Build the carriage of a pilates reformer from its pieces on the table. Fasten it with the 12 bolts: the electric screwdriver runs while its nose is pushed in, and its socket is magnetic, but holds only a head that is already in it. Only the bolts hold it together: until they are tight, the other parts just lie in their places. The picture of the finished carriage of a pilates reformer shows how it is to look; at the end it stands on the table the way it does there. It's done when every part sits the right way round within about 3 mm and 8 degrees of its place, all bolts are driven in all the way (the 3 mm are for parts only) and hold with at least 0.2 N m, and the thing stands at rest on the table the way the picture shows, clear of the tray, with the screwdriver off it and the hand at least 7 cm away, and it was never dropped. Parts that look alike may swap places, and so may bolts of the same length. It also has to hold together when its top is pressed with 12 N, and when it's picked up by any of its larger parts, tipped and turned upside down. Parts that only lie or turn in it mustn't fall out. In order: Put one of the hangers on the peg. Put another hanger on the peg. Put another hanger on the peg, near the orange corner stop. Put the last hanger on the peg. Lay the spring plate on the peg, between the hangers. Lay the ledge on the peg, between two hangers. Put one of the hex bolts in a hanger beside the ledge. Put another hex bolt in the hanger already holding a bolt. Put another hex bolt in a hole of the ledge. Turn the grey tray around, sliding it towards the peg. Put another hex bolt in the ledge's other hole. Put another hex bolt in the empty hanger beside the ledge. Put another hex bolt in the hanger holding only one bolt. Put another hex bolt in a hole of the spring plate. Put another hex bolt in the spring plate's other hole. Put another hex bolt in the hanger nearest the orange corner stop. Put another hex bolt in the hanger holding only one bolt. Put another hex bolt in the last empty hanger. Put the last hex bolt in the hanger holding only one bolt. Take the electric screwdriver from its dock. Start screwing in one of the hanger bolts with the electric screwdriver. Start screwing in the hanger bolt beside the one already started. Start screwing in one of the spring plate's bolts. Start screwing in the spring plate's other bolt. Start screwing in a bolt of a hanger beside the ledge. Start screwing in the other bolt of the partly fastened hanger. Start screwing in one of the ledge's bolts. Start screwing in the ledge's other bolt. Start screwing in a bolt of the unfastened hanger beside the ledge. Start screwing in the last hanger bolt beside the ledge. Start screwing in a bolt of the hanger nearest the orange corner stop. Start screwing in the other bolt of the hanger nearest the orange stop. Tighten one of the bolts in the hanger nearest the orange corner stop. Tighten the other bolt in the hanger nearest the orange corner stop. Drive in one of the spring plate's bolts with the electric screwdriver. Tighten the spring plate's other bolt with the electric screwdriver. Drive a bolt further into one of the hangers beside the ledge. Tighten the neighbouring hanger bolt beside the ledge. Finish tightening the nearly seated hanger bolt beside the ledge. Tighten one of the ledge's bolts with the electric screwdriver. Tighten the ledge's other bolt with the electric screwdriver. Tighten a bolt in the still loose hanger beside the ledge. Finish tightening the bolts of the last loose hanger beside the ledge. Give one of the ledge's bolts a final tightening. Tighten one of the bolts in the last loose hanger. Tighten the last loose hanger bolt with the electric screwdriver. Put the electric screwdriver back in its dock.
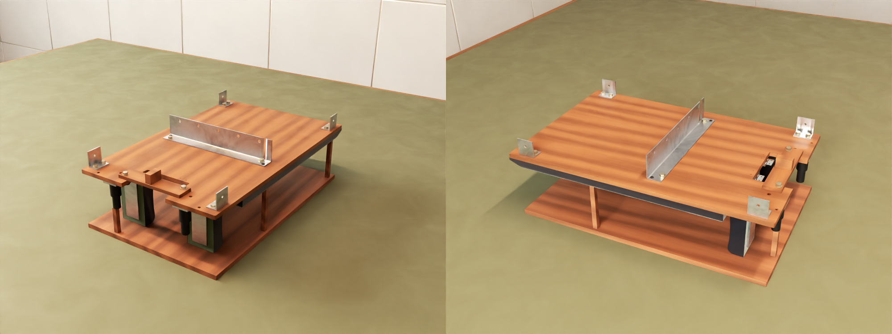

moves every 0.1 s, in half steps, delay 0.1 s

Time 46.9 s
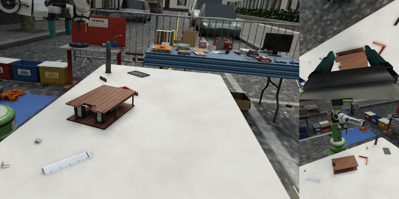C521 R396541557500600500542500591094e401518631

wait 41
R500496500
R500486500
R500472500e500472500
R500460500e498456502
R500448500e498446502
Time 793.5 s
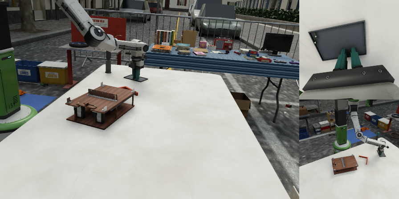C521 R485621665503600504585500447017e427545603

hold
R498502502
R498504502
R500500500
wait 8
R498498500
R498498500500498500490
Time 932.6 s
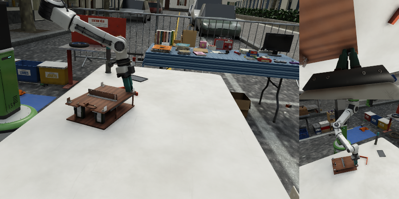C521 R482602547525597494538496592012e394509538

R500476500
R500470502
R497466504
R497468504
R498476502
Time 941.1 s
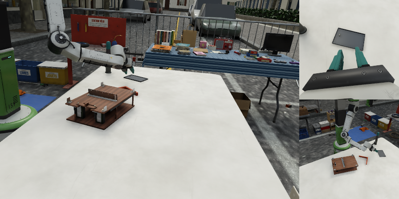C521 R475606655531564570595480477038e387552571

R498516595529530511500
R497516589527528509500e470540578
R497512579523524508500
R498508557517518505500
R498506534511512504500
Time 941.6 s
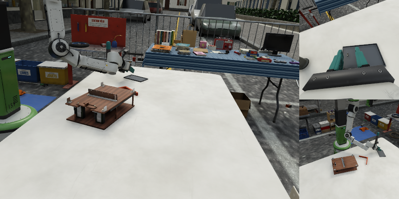C521 R474610678544549575587497451038e380563591

R499502516e491508519
hold
hold
hold
hold
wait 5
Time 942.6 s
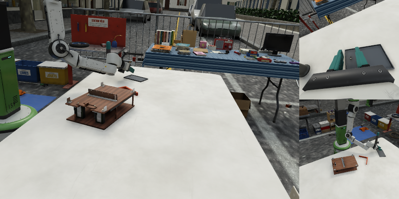C521 R474611681546547575585500448038e378565596

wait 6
R500500500500502500472
R500504502
R500508502500502500500
R500510502
R500510500
R500510500
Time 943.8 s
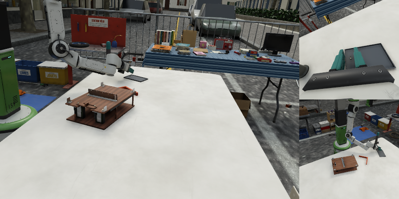C521 R474613682547547575584500446026e378565596

R500510500
R500510500
R500510500
R500510502
R500510502
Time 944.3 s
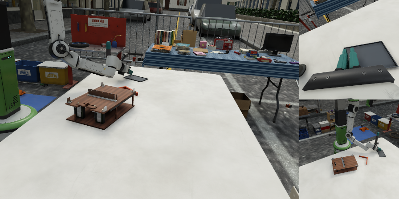C521 R474615682547547575584500446010e378566598

R502510502
R502510500
R500508500
R500506500
R500504500
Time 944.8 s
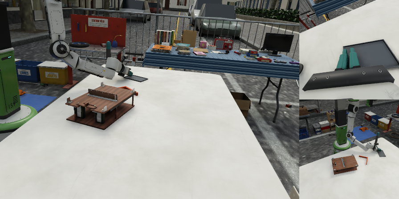C521 R474618682547547575585500447010e378566600

R500504500
R500504500
R498504500
R498504500
R500500500
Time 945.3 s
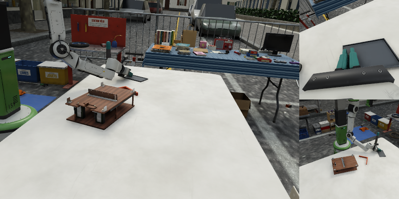C521 R474619682547547575584500446010e378566601

hold
hold
hold
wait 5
R498498498
R498496498500500500490
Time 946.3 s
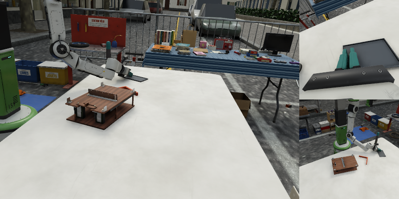C521 R474619682547547575584500446010e378566601

R500496500
hold
hold
hold
hold
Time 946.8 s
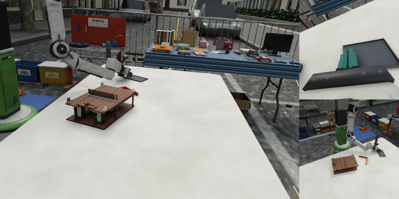C521 R474619682547547575584500446006e378566600

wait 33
R500498500
R500492500
R500484498
R501472492498498500500
R503464482494494497500
R505462462487488496500e517480446
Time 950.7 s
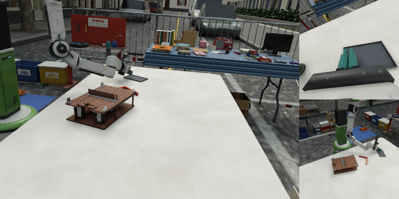C521 R474614681547548574585499447006e379565597

R504468440477484492500
R503476421469478491500
R504482409467472490500e534456421
R507484404465470490500
R509486400465470490500
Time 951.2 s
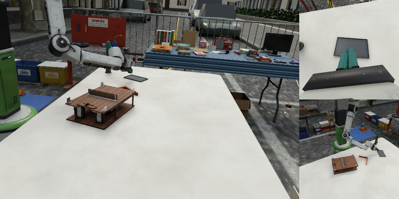C521 R475608664538561570592483464006e385557578

R509488400463470492500e538442434
R509488402465470492500
R507488404465470492500
R507488400465470494500
R507488402464470496500e530438455
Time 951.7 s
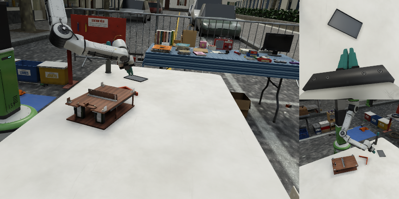C521 R477604635526581553595468503006e395541560

R507488402466470496500
R508486398466472498500
R508486396466472498500
R508486398465470500500
R508486398465472500500e520444477
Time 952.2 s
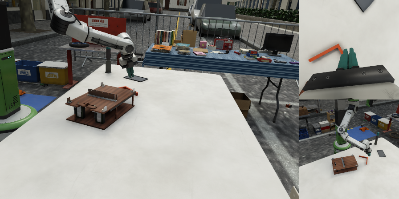C521 R479601607517594531588472538006e402524549

R508482398465474500500
R505480399467474502500
R507482400467474504500
R510486398467474504500
R510484398467474504500e517456493
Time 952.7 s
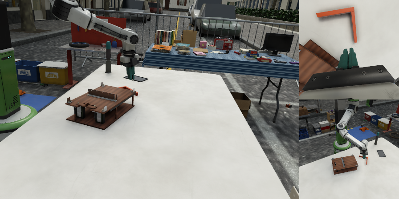C521 R481597582511599506576488563006e407508543

R508482398466476506500
R507482404468478507500
R509484414471482505500
R507486434479488504500
R505488458485492504500
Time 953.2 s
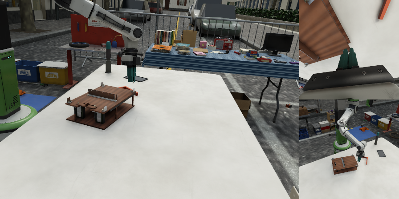C521 R483592554507597477560515579006e411497542

R501494480
R501498496498498500500
hold
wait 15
R500500500
R498504500
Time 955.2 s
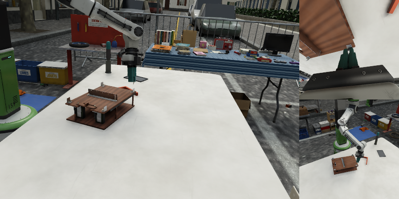C521 R484591551507596473557519580006e412495542

R498508500
R498508500
R500508500
R500508500
R498508500
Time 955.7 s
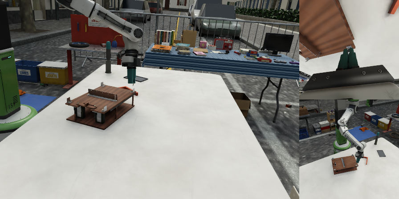C521 R484593550506596473557519580006e412496542

R498508500
R500510502e500512502
R500510502
R498510500
R498510498
